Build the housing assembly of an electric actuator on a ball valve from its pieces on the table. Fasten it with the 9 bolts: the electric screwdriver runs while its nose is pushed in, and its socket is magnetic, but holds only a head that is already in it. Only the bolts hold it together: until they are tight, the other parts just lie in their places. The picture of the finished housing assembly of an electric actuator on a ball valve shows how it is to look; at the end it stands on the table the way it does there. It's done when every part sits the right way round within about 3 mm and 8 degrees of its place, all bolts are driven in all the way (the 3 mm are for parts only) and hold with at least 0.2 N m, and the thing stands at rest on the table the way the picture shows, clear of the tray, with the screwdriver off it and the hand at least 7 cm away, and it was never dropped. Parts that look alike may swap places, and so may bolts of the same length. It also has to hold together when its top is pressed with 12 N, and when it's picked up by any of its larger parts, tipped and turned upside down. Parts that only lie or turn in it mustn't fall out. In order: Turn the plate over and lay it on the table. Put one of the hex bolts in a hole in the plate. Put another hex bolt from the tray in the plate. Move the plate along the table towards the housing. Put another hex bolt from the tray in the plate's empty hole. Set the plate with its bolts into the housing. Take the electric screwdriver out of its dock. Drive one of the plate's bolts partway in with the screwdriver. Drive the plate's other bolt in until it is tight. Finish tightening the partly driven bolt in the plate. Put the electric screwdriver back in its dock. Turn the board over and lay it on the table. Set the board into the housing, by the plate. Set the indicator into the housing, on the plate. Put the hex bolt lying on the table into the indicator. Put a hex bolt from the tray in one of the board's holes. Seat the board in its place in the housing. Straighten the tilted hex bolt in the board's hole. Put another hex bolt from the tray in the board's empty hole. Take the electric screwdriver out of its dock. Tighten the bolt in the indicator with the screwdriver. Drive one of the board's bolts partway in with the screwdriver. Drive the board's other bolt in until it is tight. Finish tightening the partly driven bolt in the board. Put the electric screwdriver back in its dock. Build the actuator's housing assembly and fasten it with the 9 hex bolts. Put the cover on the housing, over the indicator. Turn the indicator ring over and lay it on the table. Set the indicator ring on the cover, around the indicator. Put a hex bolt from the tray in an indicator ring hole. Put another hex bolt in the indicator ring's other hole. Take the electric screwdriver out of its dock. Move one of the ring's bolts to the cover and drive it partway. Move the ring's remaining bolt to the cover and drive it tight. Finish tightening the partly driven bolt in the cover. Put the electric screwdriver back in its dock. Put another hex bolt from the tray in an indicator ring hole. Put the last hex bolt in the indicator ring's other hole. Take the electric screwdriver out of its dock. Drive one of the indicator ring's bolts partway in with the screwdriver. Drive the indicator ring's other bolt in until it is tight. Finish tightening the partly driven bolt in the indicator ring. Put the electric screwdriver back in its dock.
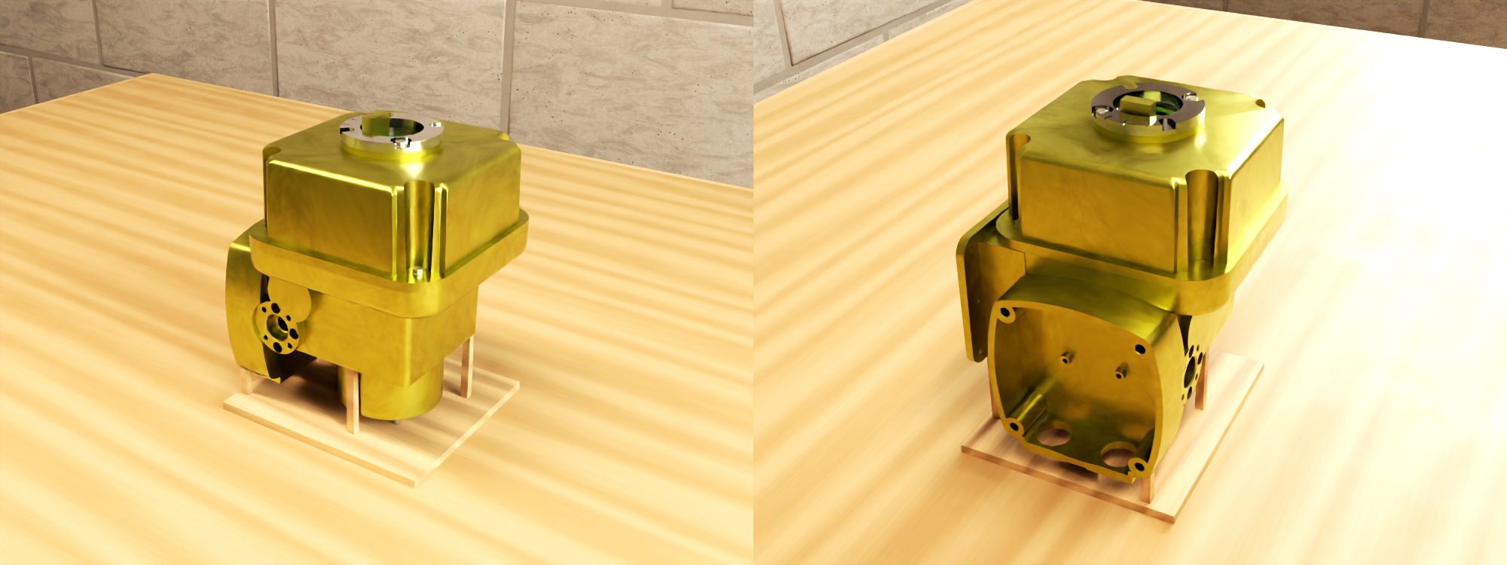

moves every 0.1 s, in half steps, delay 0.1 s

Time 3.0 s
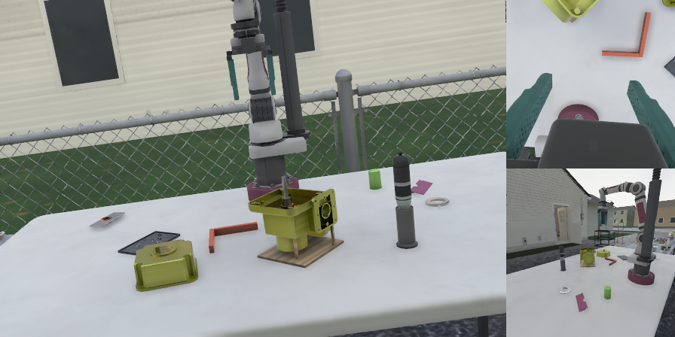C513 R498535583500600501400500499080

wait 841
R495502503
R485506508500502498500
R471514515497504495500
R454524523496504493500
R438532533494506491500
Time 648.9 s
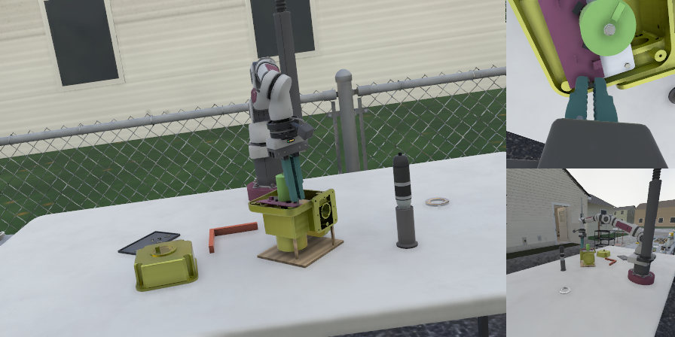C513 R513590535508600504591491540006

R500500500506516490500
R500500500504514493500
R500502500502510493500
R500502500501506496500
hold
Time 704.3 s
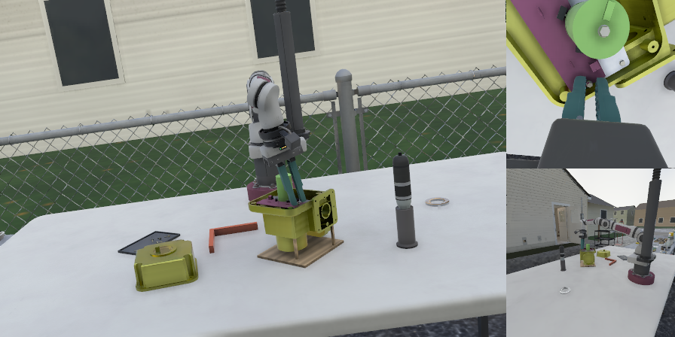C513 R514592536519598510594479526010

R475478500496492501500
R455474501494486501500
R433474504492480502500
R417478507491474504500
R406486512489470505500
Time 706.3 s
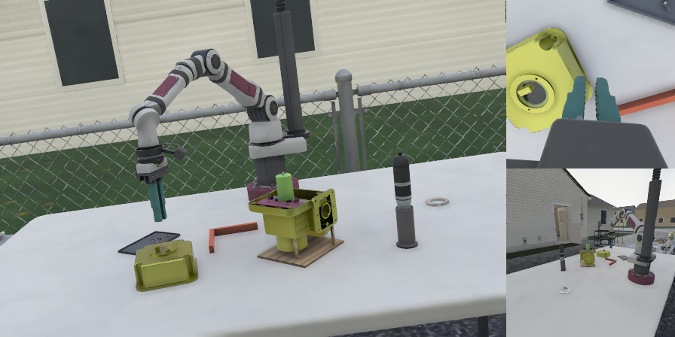C513 R428602565498600498535503594010

R441554555504476509500
R449558553504478507500
R459552545503482505500
R469542534503486505500
R479532524503490505500
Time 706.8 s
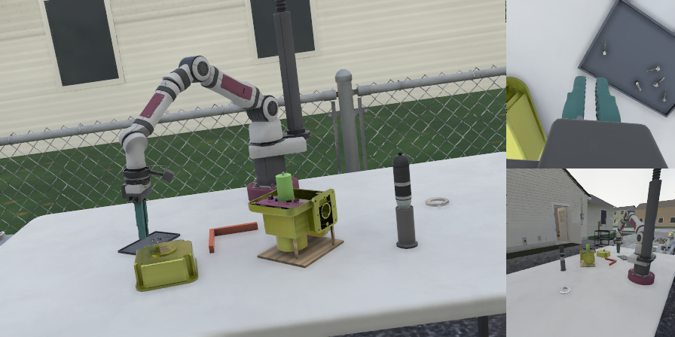C513 R411617580492600500512501599010

R489520515
R494510508502498501500
hold
R500500500500500500500
hold
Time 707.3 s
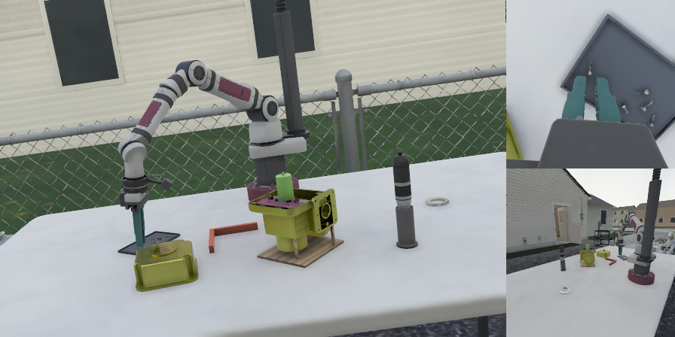C513 R409621583490599501508500600010

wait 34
R500502500
R498510499500504500500
R495516497500506500500
R498516499
R500514500
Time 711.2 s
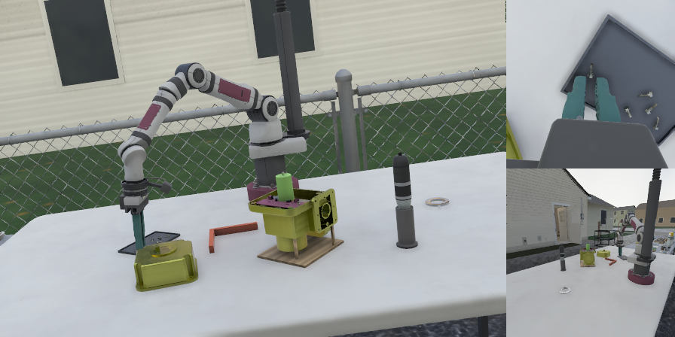C513 R408624583490599502511499599010

R500512500
R500508500
hold
R500502500500500500490
hold
hold
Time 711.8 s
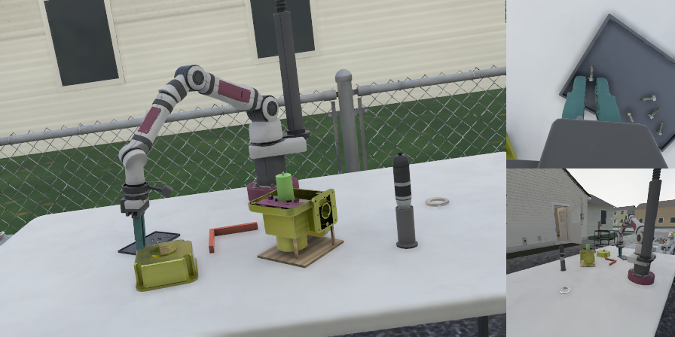C513 R408626583490599501511500599007

hold
hold
hold
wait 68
R502498500
R507492496498500499500
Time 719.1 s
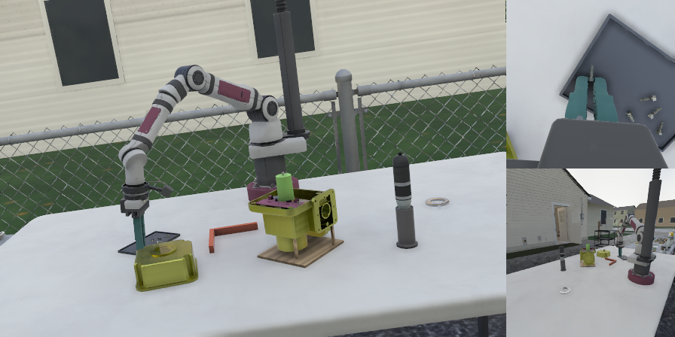C513 R408626583490599501511500599006

R520480489490502494500
R535470481485502487500
R555460472479502480500
R574452464475504473500
R587448461473506465500
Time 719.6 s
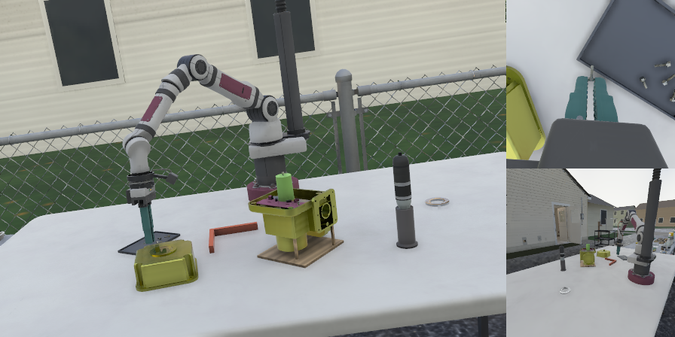C513 R418618578500599488513511598006

R594448461472504459500
R595448461473504455500
R597448458476504452500
R599448458480502451500
R599450460482500449500
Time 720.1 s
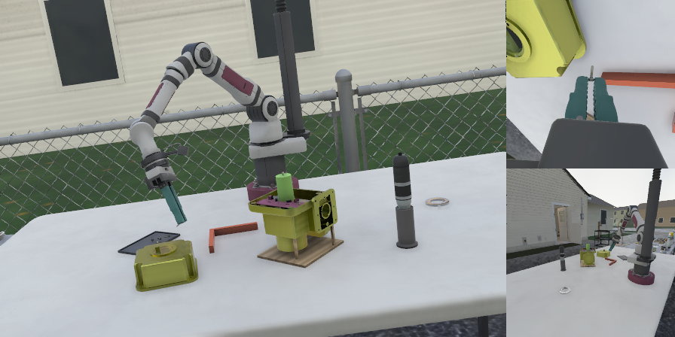C513 R444604567535587466526526593006

R602452461485498446500
R604452463491498445500
R604452463497496443500
R600454464499494443500
R594462465501492444500
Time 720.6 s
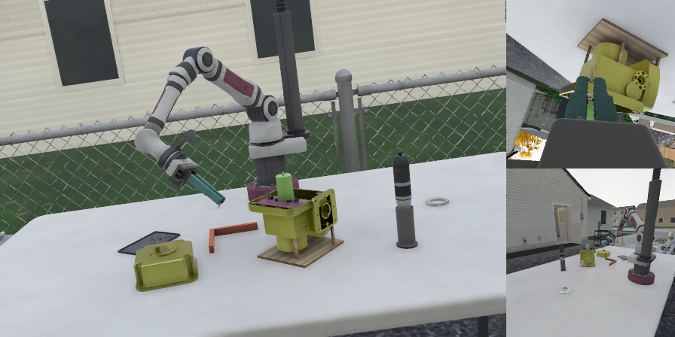C513 R472591556572558461536517592006

R585472469504492448500
R569484477504492458500
R550492484503494468500
R529500491502496481500
R514504497502498491500
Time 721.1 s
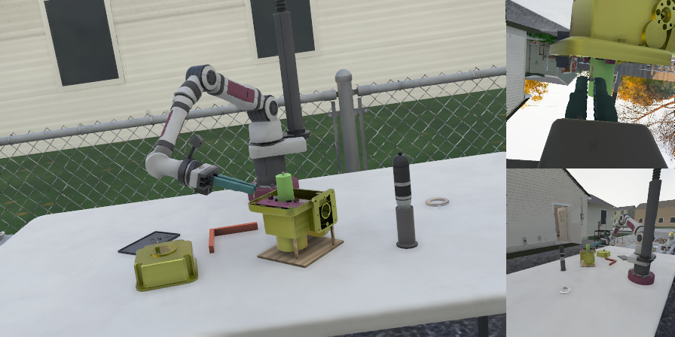C513 R491585550591528469533500594006

R506502499501500496500
hold
hold
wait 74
R500502500500500498500
R499506502501500494500
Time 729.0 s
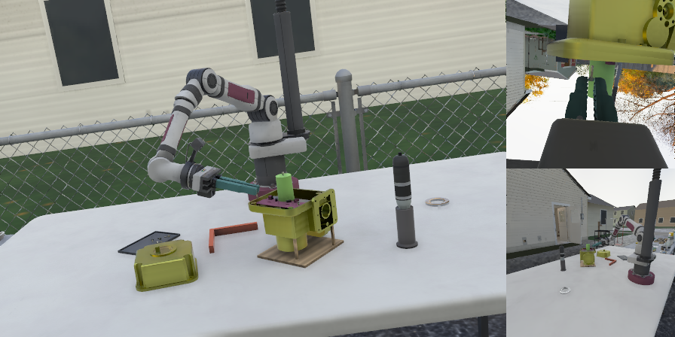C513 R492586550592525469532499595006

R499508502501500494500
R500510500
R500508500
hold
hold
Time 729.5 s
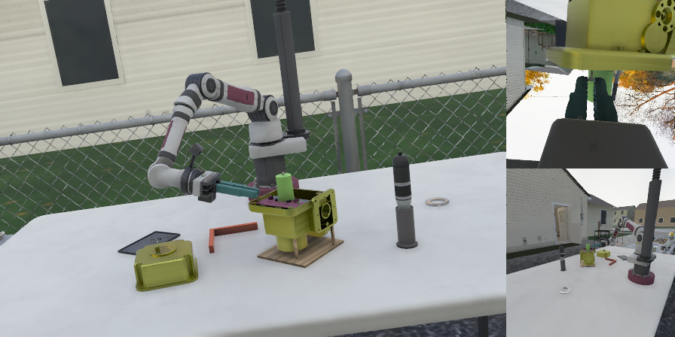C513 R492588550592523469532498595006

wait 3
R500502500
R500506500
R500508500
R500508500
R500506500
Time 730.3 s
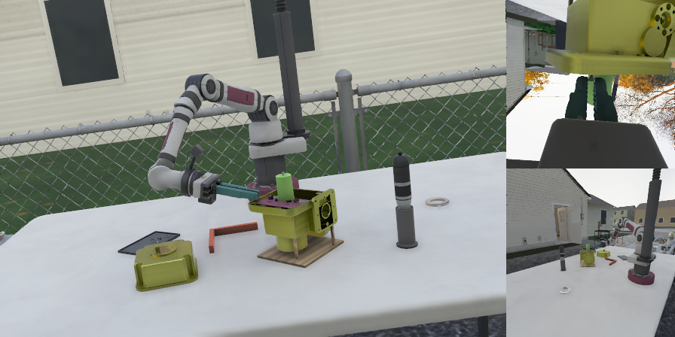C513 R492589550592523469532498595006

R500506500
hold
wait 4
R500500500500500500514
R500500500500500500504
hold
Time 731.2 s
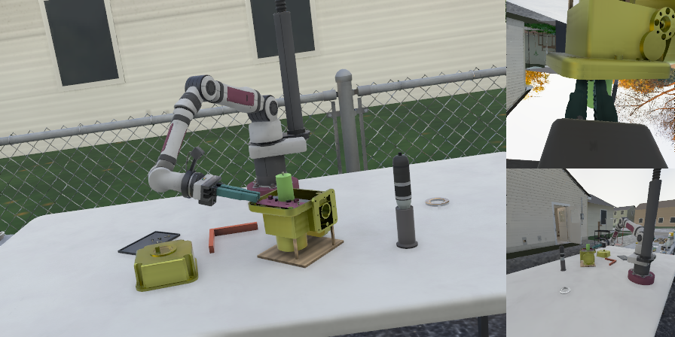C513 R492590550592523469532498595006

hold
hold
hold
hold
hold
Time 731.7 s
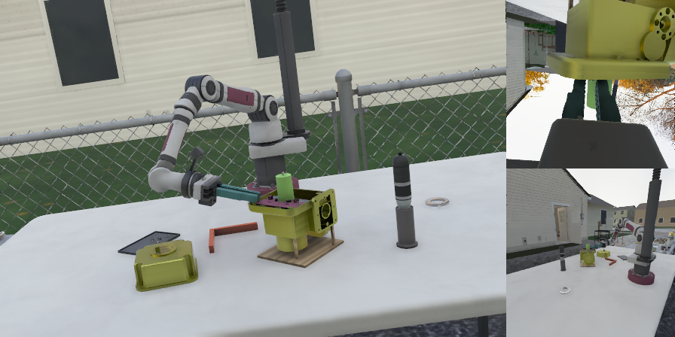C513 R492590550592523469532498595010

hold
hold
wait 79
R500496500
R500492500
R502480500498500500500
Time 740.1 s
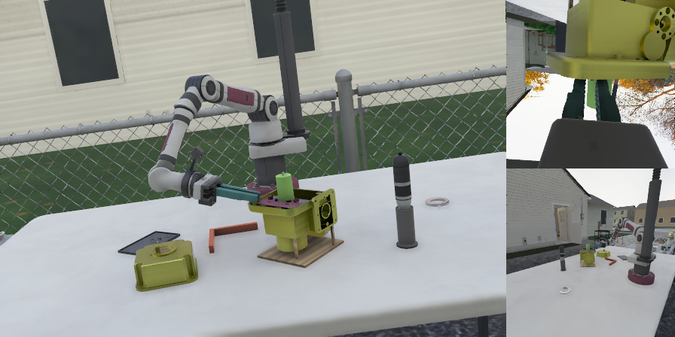C513 R492590550592523469532498595010

R504466501497498503500
R513448501494496508500
R522434499489492515500
R537432499481486523500
R550438502474480531540
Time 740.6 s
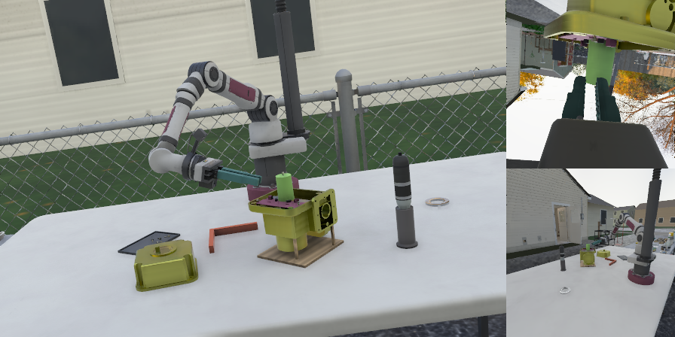C513 R496577550591529471528507596010

R560452502470476536540
R566466499466472539540
R567476498464468539532
R567484498464466539500
R565490497464466537500
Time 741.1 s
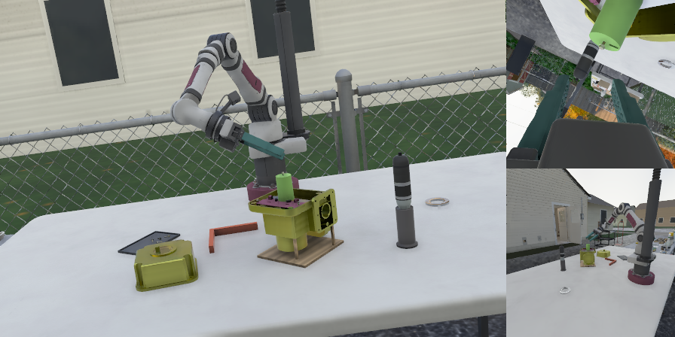C513 R511567550584551480499539592052

R563496497464464537500
R561502498466462537500
R559502498468462537500
R560504500467462535500
R562506500467460535500
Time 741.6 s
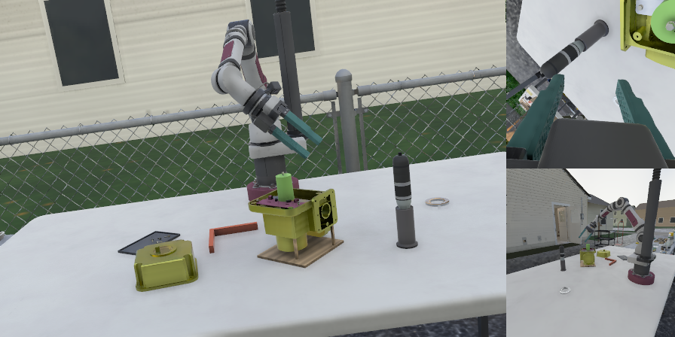C513 R529566550567573486452557566055

R561508496469458534500
R558512494471458534500
R558514494471456534500
R558514494471456534500
R558514492473456533500
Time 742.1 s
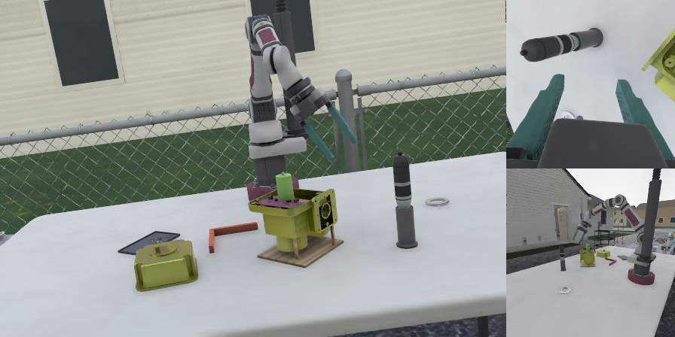C513 R545569549546588485415548521055

R560514492473456535500
R558516494475454535500
R556516495477454532500
R552516492478460528500
R545516491483468525500
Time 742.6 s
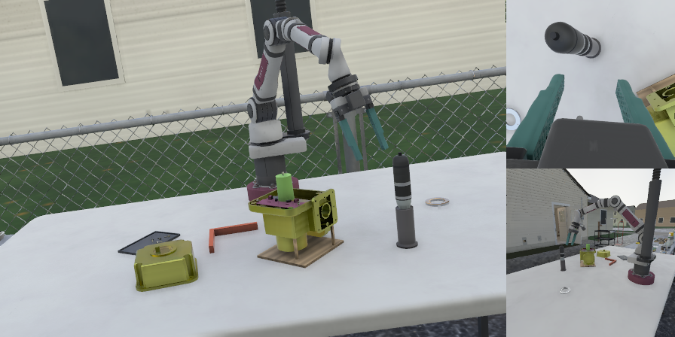C513 R561574547524595478406517472055

R532514494488478517500
R519508495492486510500
R510504498497492505500
hold
hold
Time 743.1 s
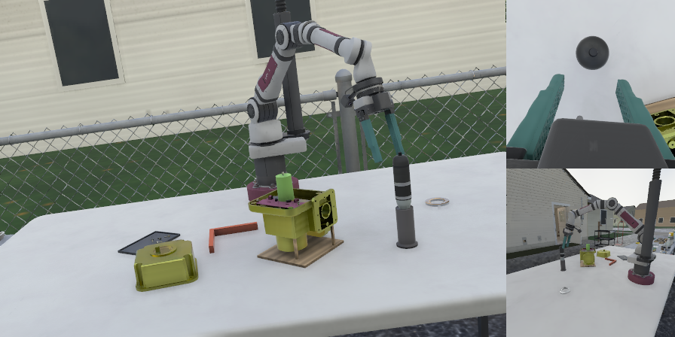C513 R569577546514595473412500453055

hold
hold
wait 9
R501502498
R503508495
R504520491
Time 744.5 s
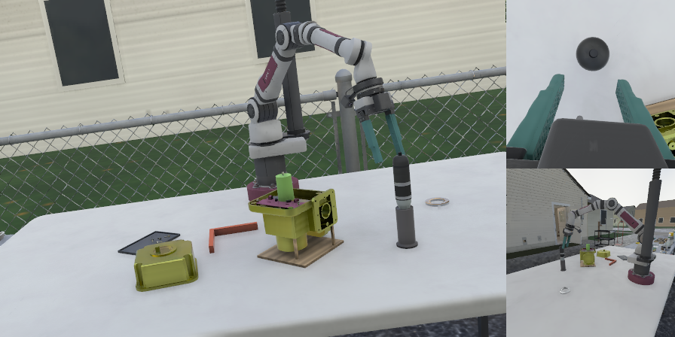C513 R569577545514595473412500453055

R507530486
R510538481
R511544479
R511544479
R511536477
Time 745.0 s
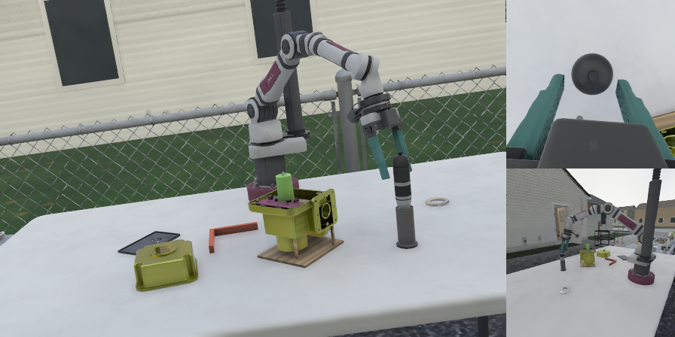C513 R572588540514595473412500453055

R509524479498500499500
R509514486498500499460
R508508490500500500460
R504504493500500500460
R503502497500500498460
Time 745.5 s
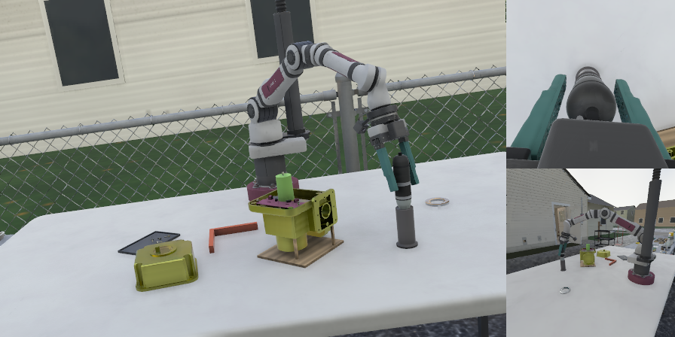C513 R574592537514595473412500453044

R502500500498500499464
hold
R501500498500500500500
hold
hold
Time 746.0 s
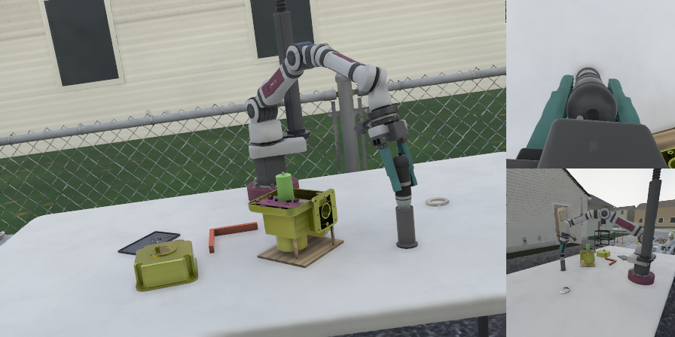C513 R574592536514595473412500453036

hold
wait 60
R500498500
R500492500
R500480500
R500468500
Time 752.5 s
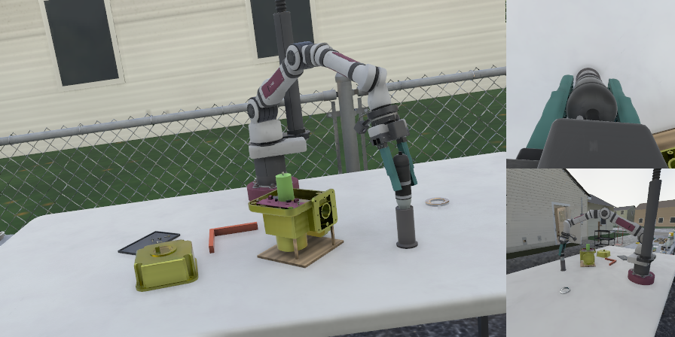C513 R574590536515595472412500453036

R500454500
R499438502
R495428503500502500500
R486426503500504500500
R475428506500506500500
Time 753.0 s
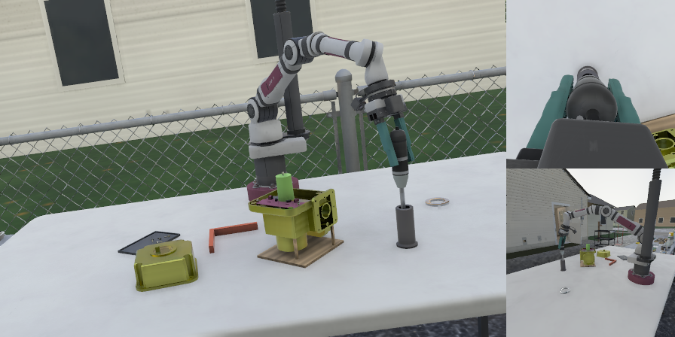C513 R573574537514595472411500454036

R457432510500508500500
R438440515500512502500
R426448518500516502500
R419454521502516501500
R411456521502518501500
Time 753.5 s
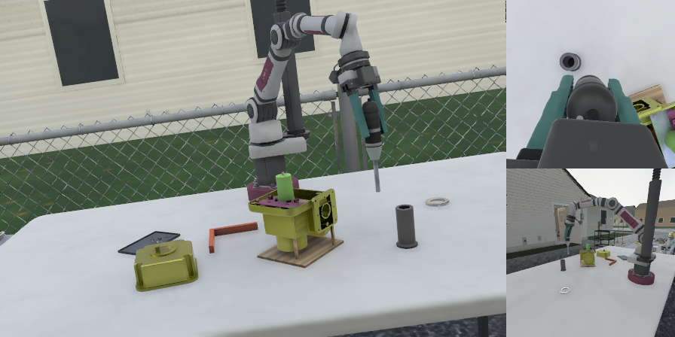C513 R556558541512595470406500465036

R404458521502518501500
R405460523502518501500
R407460522502520501500
R406462520500520502500
R408464520500518502500
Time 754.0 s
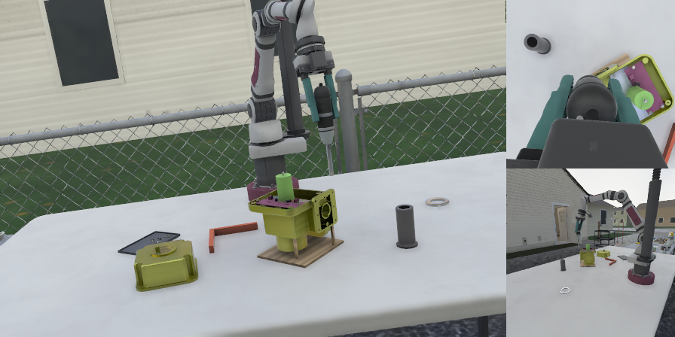C513 R533548546507595470402501480036

R415470522502516501500
R427476520502514501500
R442484516500512502500
R458492512500510502500
R473494507
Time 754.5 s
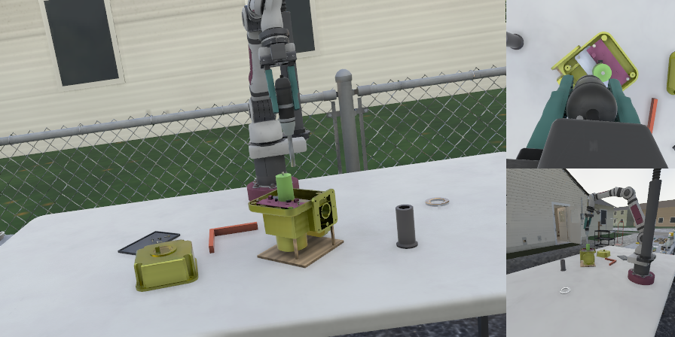C513 R512542551502595469400500494036

R486498503
R494498501500502500500
hold
R500498500
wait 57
R500500498
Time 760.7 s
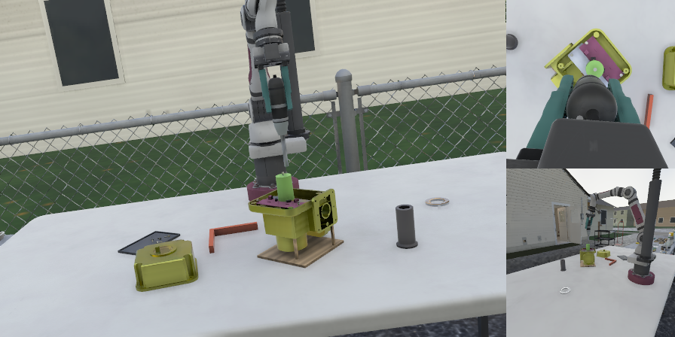C513 R510542551502595470400500496036

R493502489
R490504482
R489504480
R491504480
R492504485
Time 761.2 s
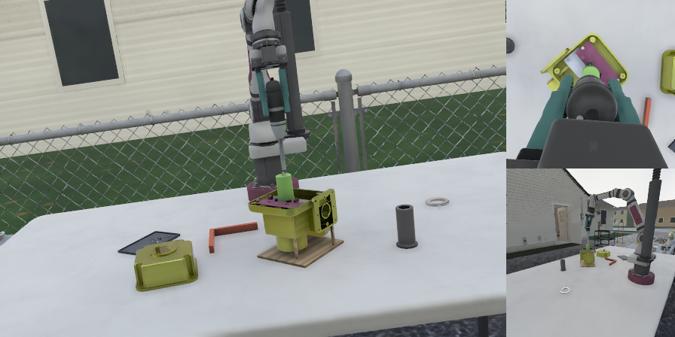C513 R508543547502595470400500495036

R496504493
hold
hold
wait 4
R498502499
hold
